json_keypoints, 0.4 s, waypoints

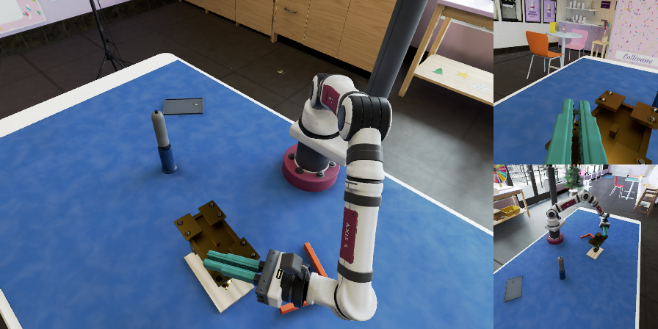R 468 78 187, 39 -91 -16, -92 -40 1, 6. Camera 628 296 724, -51 -46 -73, -68 73 2
{"arm": {"points": [421.5, 187.0, 206.7, 480.0, 83.2, 187.3, 456.2, 73.0, 187.6]}}

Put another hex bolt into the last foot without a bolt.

{"arm": {"points": [422.0, 185.7, 202.8, 476.9, 80.4, 182.9, 458.4, 72.7, 183.0]}}
